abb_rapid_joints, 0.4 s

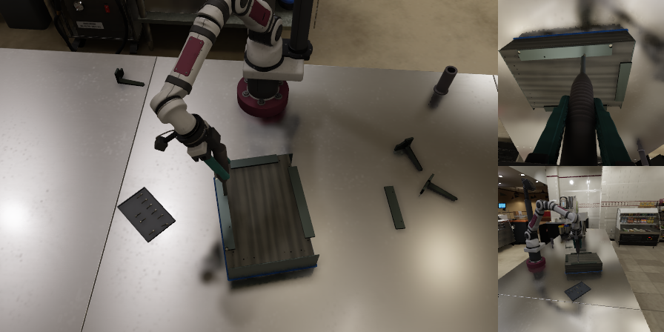R joints 22 34 79 -5 94 -151, 424 -69 222, -1 42 -91, -100 -7 -1, 32. Camera 981 36 1108, -54 -5 -84, -8 100 0
MoveAbsJ [21.7,33.5,79.3,-5.4,94.0,-150.7], vmax, fine, tool0;
g_MoveTo 32.3;

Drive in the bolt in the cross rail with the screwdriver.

MoveAbsJ [21.5,34.2,79.0,-5.8,94.4,-150.4], vmax, fine, tool0;
g_MoveTo 0.5;
